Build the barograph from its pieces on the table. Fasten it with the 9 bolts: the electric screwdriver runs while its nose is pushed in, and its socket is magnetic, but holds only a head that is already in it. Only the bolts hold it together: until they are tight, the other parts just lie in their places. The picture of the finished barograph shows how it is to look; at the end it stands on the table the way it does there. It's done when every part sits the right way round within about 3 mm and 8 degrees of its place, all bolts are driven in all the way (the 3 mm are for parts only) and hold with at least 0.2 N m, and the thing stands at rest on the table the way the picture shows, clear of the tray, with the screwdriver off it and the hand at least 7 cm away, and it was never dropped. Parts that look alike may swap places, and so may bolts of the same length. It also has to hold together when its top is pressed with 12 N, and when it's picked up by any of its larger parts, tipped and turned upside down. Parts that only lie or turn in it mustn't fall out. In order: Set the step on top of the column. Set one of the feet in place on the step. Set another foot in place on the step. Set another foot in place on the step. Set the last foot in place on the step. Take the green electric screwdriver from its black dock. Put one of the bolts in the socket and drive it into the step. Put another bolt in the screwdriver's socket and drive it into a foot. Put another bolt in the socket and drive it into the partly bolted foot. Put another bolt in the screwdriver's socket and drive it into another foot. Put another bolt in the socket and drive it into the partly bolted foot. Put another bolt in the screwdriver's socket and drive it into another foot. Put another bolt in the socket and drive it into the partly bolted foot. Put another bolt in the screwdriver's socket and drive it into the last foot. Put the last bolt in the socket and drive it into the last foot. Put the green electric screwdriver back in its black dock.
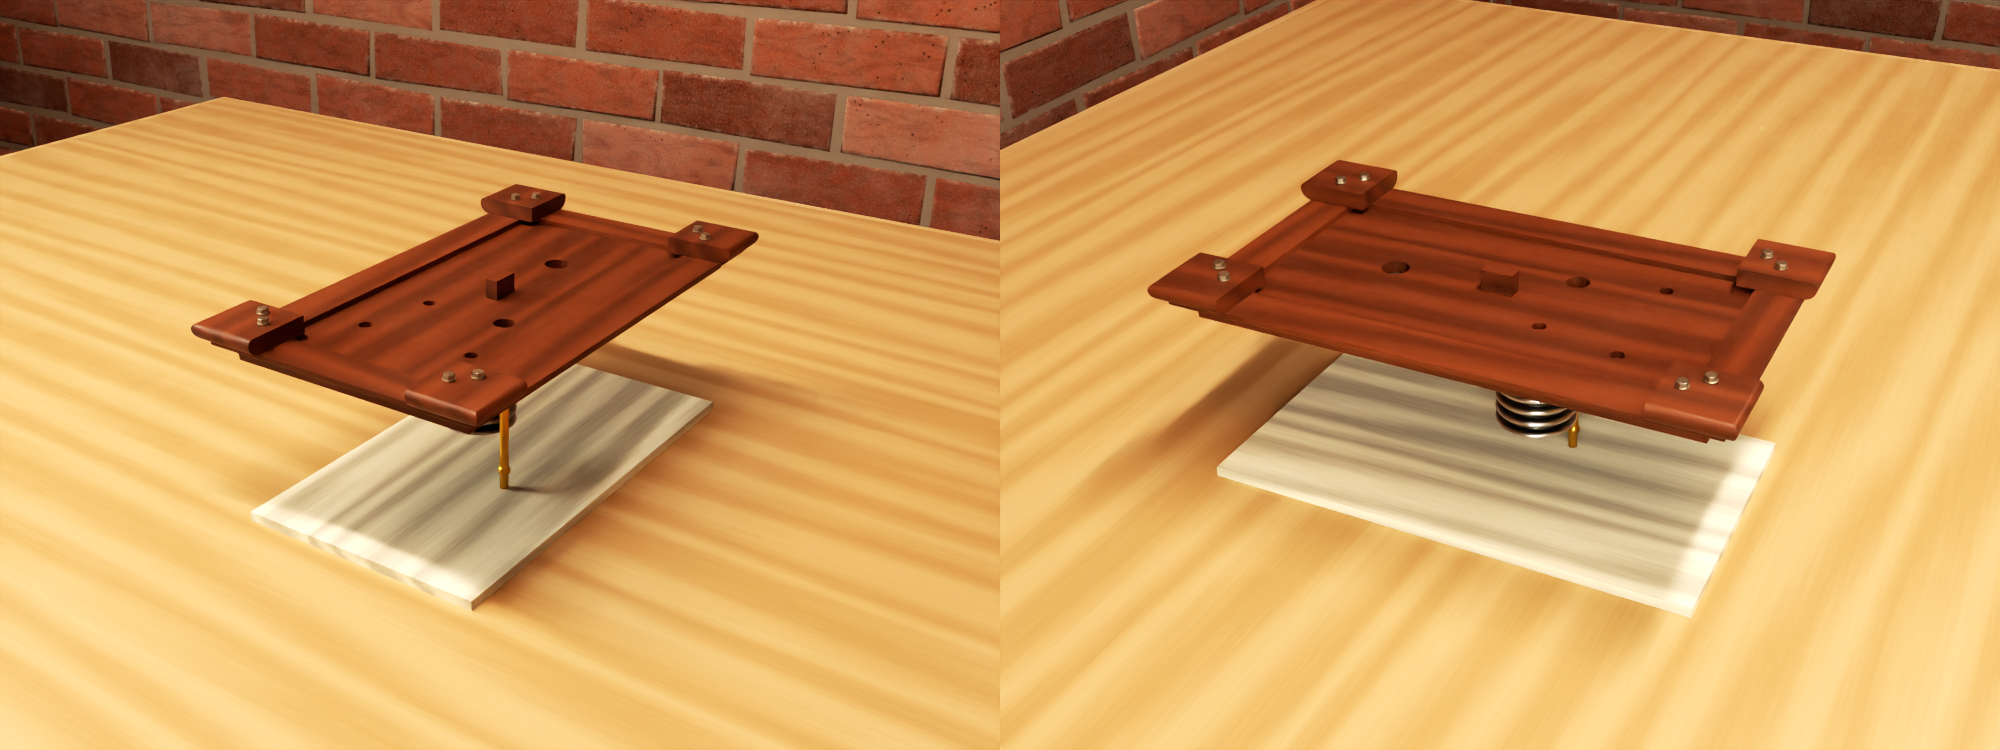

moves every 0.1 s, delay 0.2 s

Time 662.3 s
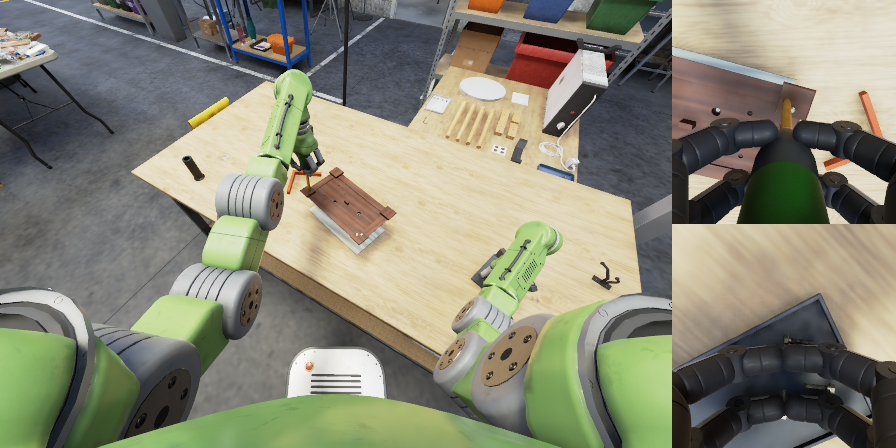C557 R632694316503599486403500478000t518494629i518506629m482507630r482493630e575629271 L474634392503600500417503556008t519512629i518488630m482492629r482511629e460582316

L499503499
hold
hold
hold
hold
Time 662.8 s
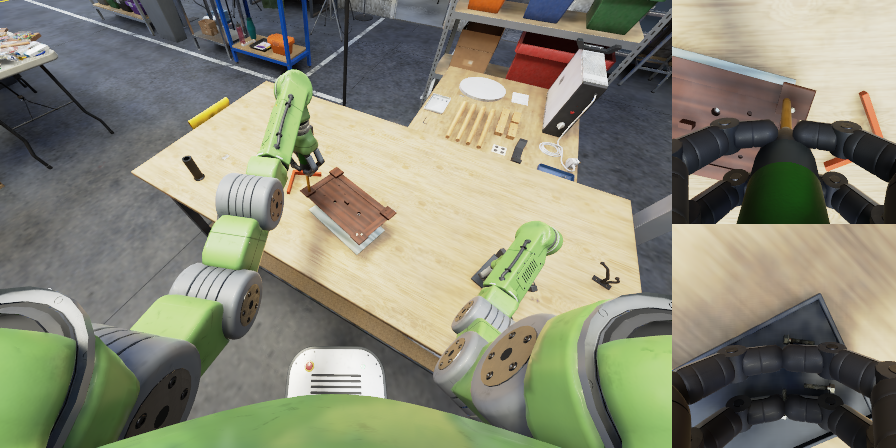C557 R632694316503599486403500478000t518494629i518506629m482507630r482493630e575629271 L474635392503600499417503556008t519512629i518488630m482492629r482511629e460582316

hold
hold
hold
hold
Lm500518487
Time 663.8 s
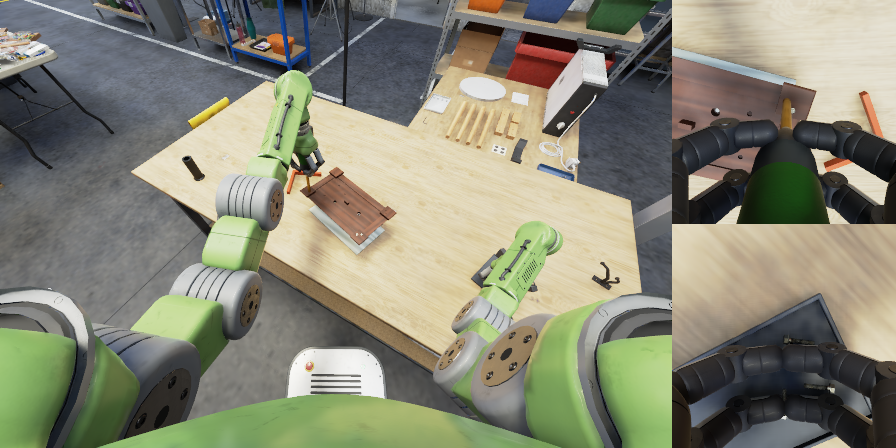C557 R632694316503599486403500478000t518494629i518506629m482507630r482493630e575629271 L474635392503600500417503556008t519512629i518488630m482492629r482511629e460582316

hold
hold
hold
L499503499
hold
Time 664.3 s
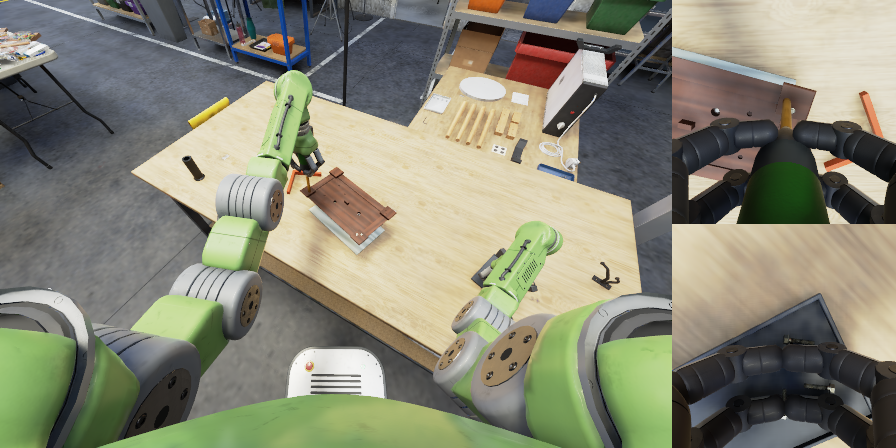C557 R632694316503599486403500478000t518494629i518506629m482507630r482493630e575629271 L474635392503600500417503556008t519512629i518488630m482492629r482511629e460582316

hold
hold
L499503498
hold
hold
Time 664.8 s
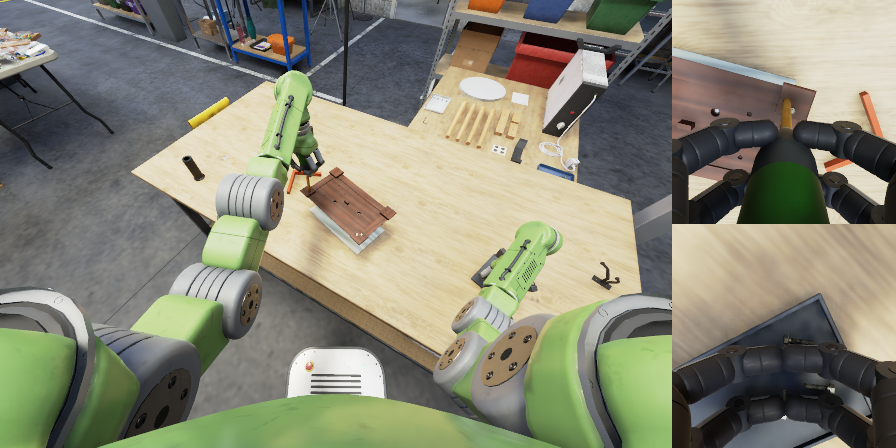C557 R632694316503599486403500478000t518494629i518506629m482507630r482493630e575629271 L474635392503600499417503556008t519512629i518488630m482492629r482511629e460582316

hold
L499503499
hold
L499503498
hold
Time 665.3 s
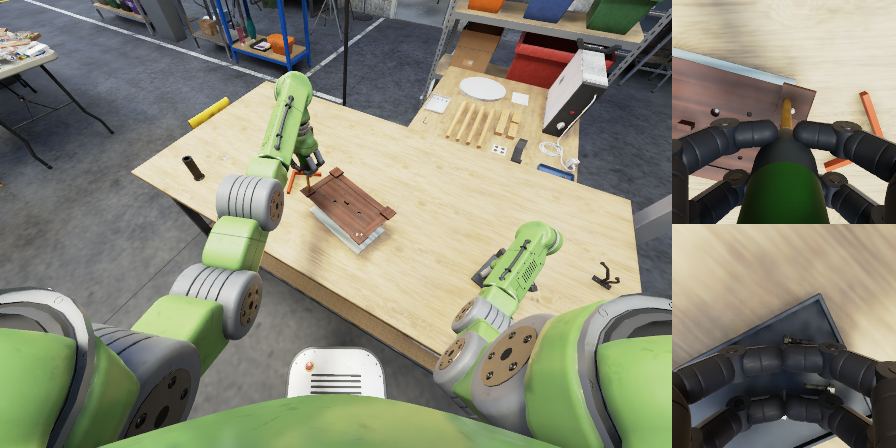C557 R632694316503599486403500478000t518494629i518506629m482507630r482493630e575629271 L474635392503600499417503556008t519512629i518488630m482492629r482511629e460582316

L499504499
hold
L499503498
hold
hold
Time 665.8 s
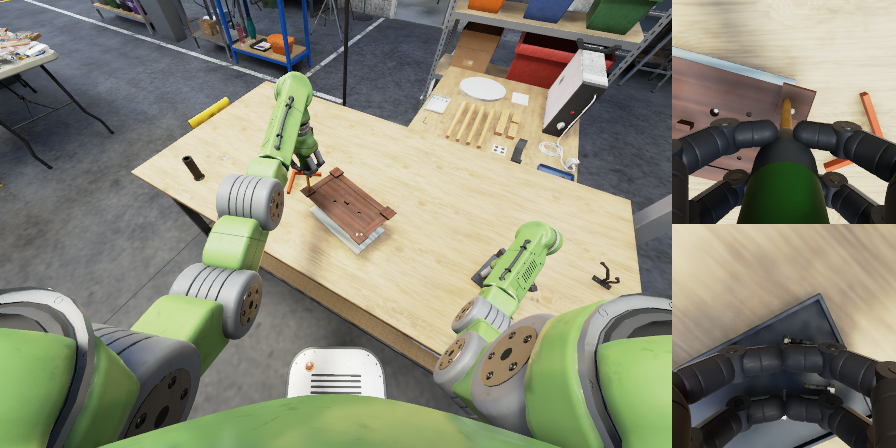C557 R632694316503599486403500478000t518494629i518506629m482507630r482493630e575629271 L474635392503600499417503556008t519513629i518488630m482492629r482511629e460582316

L499504498
hold
hold
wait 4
R499499499 L499500498500499500500
R499496499 L499488499500496500500
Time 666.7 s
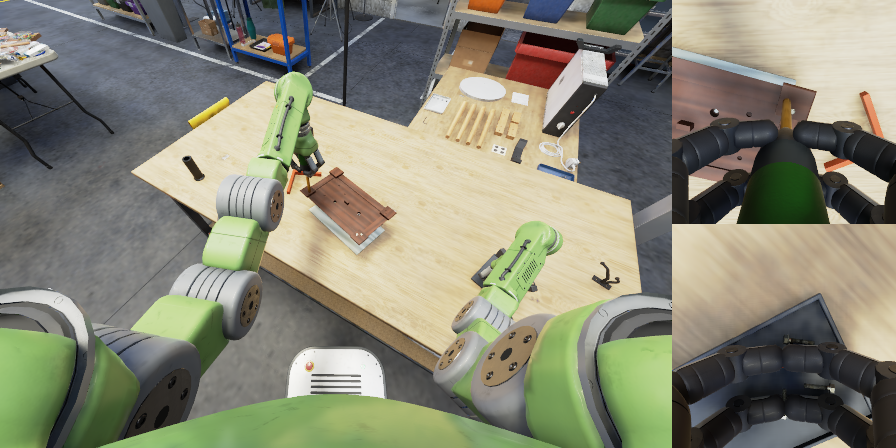C557 R632694316503599486403500478000t518494629i518506629m482507630r482493630e575629271 L474635392503600500417503556008t519513629i518488630m482492629r482511629e460583316

R499492499 L499478499499495500500
R499488499 L499473499500497500500e501487504
R499487498 L498477497
R500489498 L499487497t500487490
R500492499 L499493498
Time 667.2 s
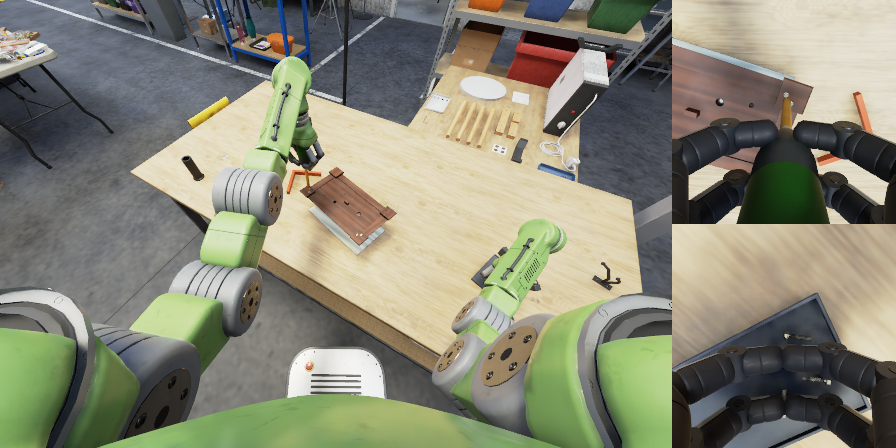C557 R632690316503599486403500478000t518494629i518506629m482507630r482493630e574629270 L474627391503600500414503552008t519513630i518488630m482492629r482511629e460578315

Lm500518488
R499498500
hold
hold
hold
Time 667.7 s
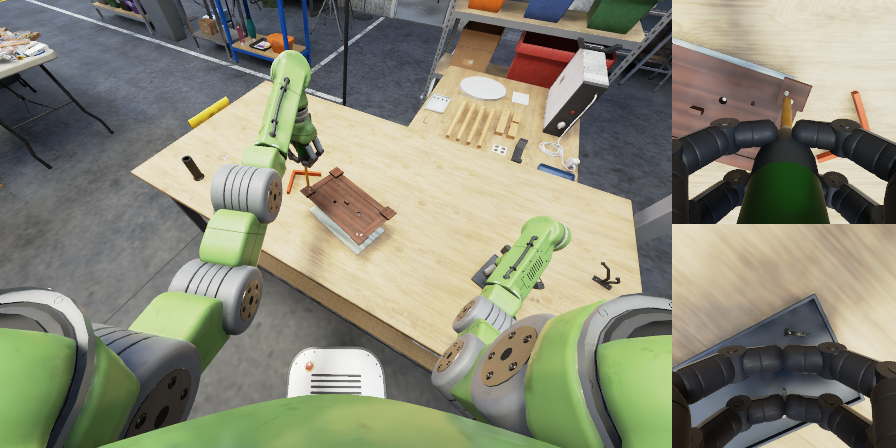C557 R632688316503599486403500478000t518494629i518506629m482507630r482493630e575628270 L474625391503600499414503552008t519512629i518488630m482492629r482511629e460577316

hold
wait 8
Lt499489491
hold
hold
Lt499488491m500518487
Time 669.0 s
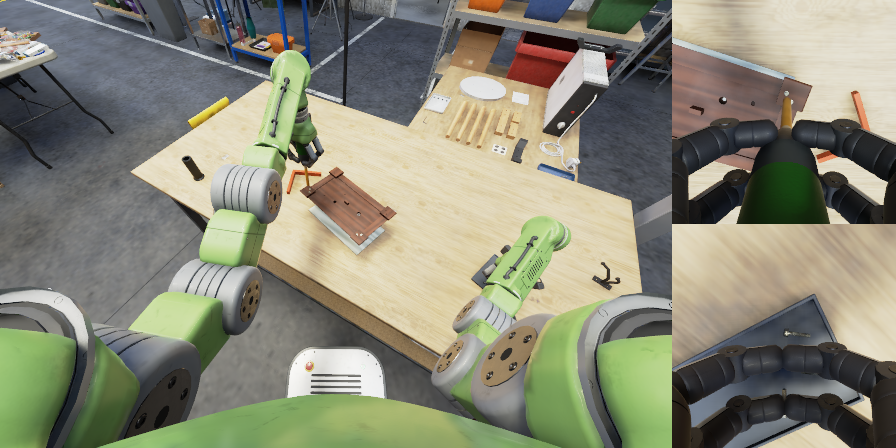C557 R632688316503599486403500478000t518494629i518506629m482507630r482493630e575628270 L474625391503600499414503552008t519512629i518488630m482492629r482511629e460577316

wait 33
Lm500518488
hold
hold
hold
hold
hold
hold
hold
hold
hold
hold
hold
hold
hold
hold
hold
hold
hold
hold
hold
hold
hold
hold
hold
hold
hold
hold
hold
hold
Lt500487490
hold
hold
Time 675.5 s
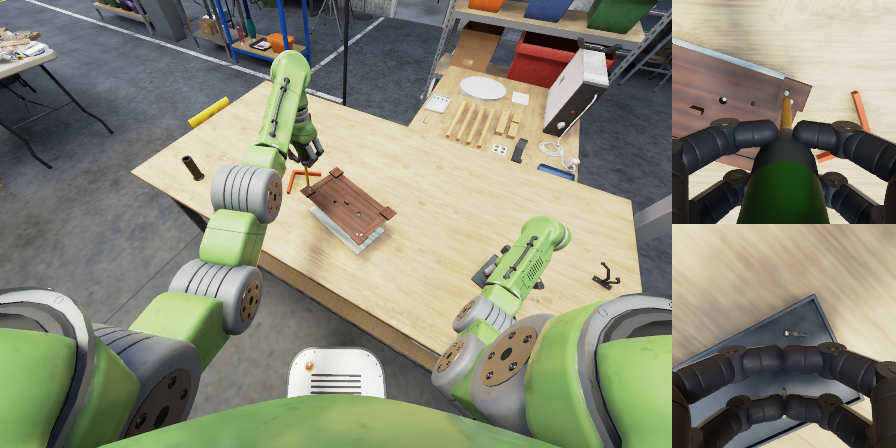C557 R632688316503599486403500478000t518494629i518506629m482507630r482493630e575628270 L474625392503600499414503552008t519512629i518488630m482492629r482511629e460577316

Lt499488491
Lt499489491
hold
hold
hold
hold
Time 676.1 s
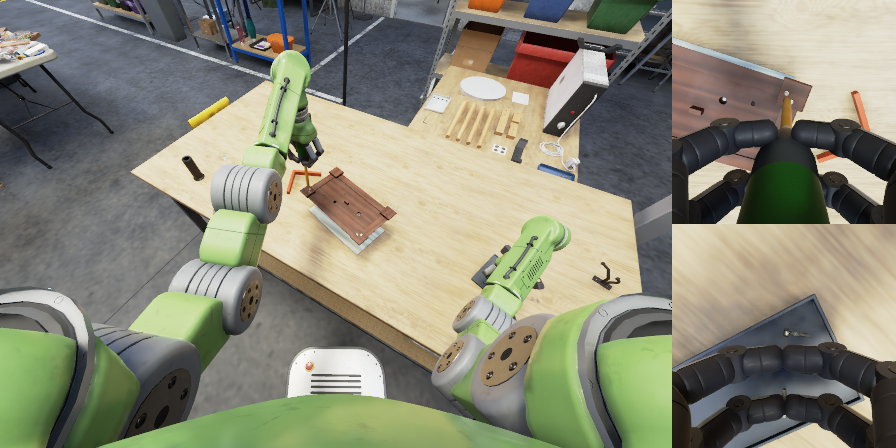C557 R632688316503599486403500478000t518494629i518506629m482507630r482493630e575628270 L474625392503600499414503552007t519512629i518488630m482492629r482511629e460577316

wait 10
R499493499
R499485499 Lt499489492
R499480499
R499479499
R499485499
R500493499
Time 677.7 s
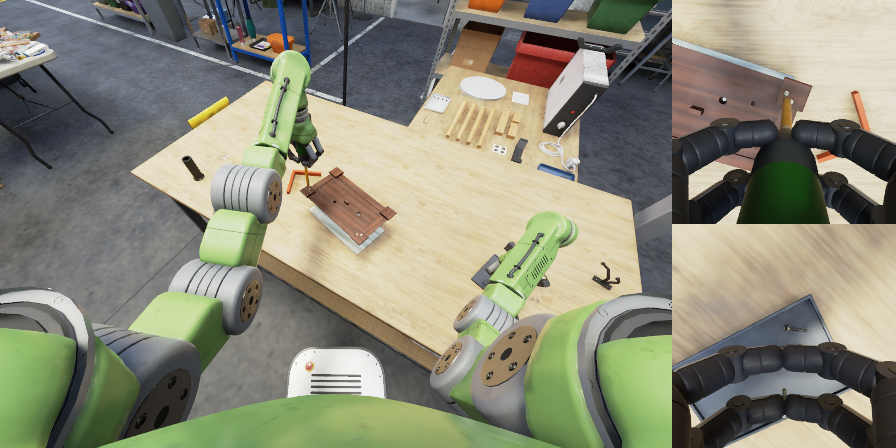C557 R632680316504599486403500478000t518494629i518506629m482507630r482493630e575626270 L474625391503600499414503552007t519512629i518488630m482492629r482511629e460577316

R500498499
hold
hold
R499497499 L499496498m500518487
R499491499e501493501 L499490498
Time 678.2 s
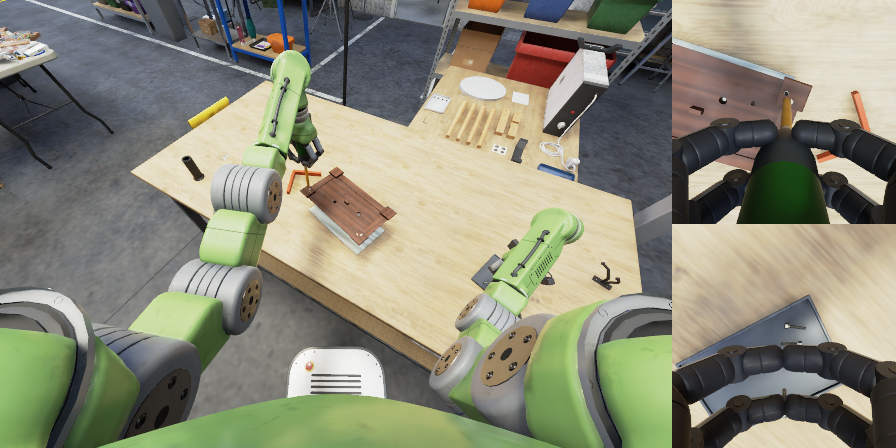C557 R632679316503599486403500478000t518494629i518506629m482507630r482493630e575625270 L474625392503600499414503552007t519512629i518488630m482492629r482511629e460577316

R499486499e500486501 L499485498
R499485499 L498484498
R499490498e500491501 L498490498
hold
hold
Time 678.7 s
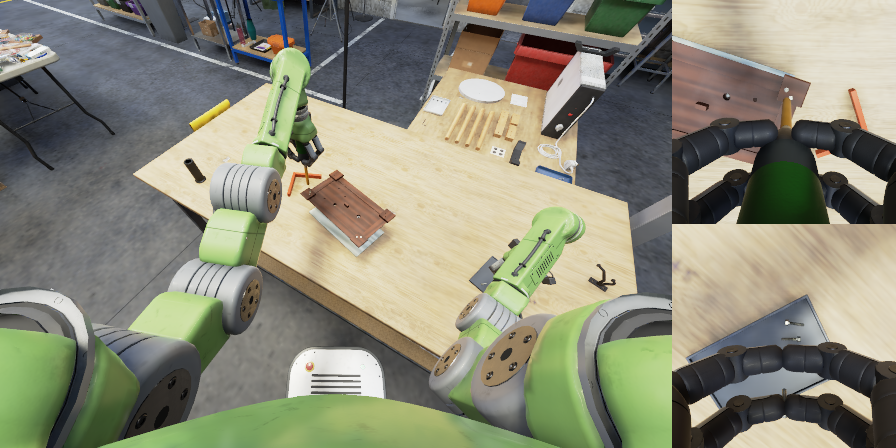C557 R632678316503599486403500478000t518494629i518506629m482507630r482493630e575625271 L474624392503600499414503552007t519512629i518488630m482492629r482511629e460576316

hold
hold
hold
B501503496
B506511484
